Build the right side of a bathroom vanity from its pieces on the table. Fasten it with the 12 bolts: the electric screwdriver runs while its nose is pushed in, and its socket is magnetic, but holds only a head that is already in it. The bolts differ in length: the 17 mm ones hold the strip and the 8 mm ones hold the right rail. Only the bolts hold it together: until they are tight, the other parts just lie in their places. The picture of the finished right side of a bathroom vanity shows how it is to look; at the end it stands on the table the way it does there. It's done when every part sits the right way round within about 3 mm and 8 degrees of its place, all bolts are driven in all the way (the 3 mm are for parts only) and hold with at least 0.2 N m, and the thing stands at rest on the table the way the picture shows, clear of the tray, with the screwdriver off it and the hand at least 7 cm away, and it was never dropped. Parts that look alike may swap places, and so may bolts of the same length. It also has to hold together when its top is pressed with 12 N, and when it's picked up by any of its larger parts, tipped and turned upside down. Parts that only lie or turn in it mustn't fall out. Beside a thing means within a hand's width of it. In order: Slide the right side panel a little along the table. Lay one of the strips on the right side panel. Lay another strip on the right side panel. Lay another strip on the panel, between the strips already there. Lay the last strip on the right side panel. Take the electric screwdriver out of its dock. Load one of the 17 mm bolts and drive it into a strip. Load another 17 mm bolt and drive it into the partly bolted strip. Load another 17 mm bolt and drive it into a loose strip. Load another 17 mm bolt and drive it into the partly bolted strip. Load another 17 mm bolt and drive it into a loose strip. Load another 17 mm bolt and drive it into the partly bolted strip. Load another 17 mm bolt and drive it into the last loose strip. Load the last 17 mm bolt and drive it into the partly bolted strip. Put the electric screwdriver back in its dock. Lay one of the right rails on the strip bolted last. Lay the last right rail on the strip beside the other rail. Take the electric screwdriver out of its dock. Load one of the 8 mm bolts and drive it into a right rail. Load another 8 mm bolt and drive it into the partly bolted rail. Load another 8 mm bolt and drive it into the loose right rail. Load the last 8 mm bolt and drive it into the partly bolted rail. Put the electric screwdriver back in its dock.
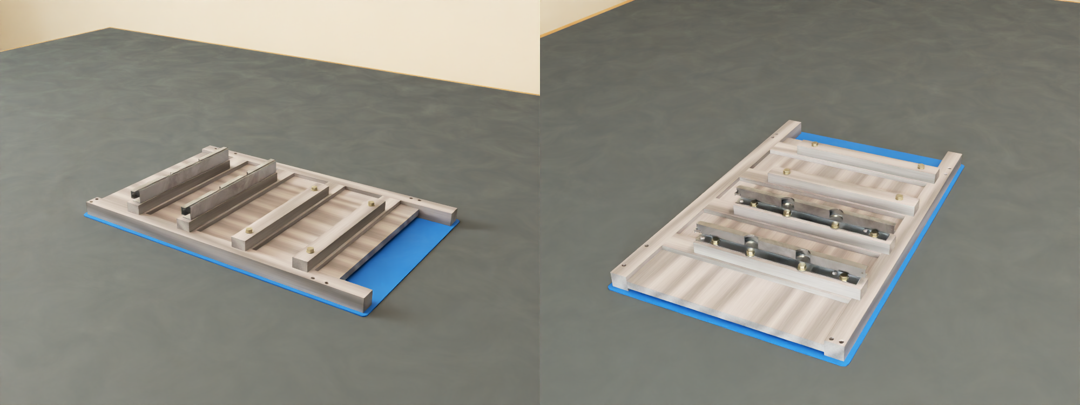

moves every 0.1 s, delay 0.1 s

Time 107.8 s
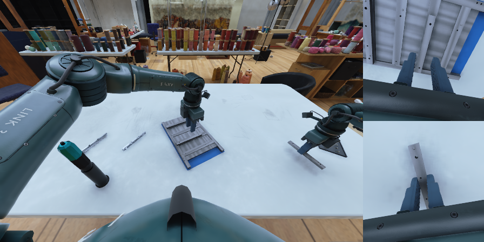C542 R631615326499600499595501532014e631542254 L508600348500600500545500411027e446526311 E500542

R450483516500517500500 L450485485
R450486517500518500500 L449489485
R450489517500518500500e489494526 L449491486
R449491517500518501500 L449493486
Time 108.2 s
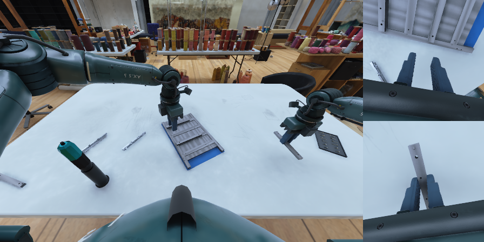C542 R611607333500600500600500508014e629540261 L488593342501600500545500411027e424519307 E500542

R449493517500518501500 L449494485
R450494516500517500500 L449495485
R449494517500518500500 L448495485500500501500e458497471
R449495517500518500500e477495532 L448497485
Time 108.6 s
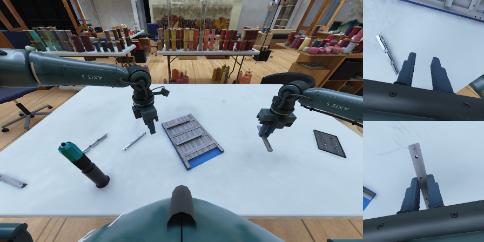C542 R589604341499600500598501482014e623540274 L466591336501600500545500411027e404517298 E500542

R450496517500518501500 L449497485
R449497518500518500500 L448497486
R449499517500518500500 L451499486
R449498517501518500500 L462499490
